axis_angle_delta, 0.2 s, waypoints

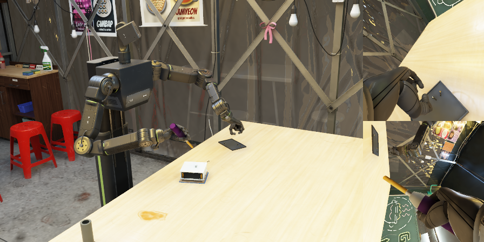R 520 -131 202, 93 16 -34, 8 80 59, 0, tips 13 37 101, 18 42 104, 5 37 101, -10 40 102, -23 39 90. L 547 325 70, 1 -1 -100, -56 -83 0, 7, tips 14 -26 89, 15 -54 90, 5 -37 57, -8 -34 51, -17 -33 46. Base. Camera 1445 -1531 837, -54 78 -31, 83 55 -5

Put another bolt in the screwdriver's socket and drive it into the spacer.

right position: -0.4 4.2 -1.7; rotation: 0.73 0.61 -0.31 6.4; gripper: 0.0; thumb: 0.2 2.5 -1.3; index: -0.2 -2.3 -1.3; middle: -0.1 -0.2 -0.1; ring: 0.0 0.0 0.0; little: -0.2 -0.1 -0.1
left position: 0.9 0.3 -0.3; rotation: 0.10 0.00 0.99 4.5; gripper: 0.4; thumb: 0.0 -0.2 0.0; index: 0.0 0.2 0.0; middle: 0.0 0.0 -0.1; ring: 0.0 0.0 -0.1; little: 0.0 0.0 -0.2
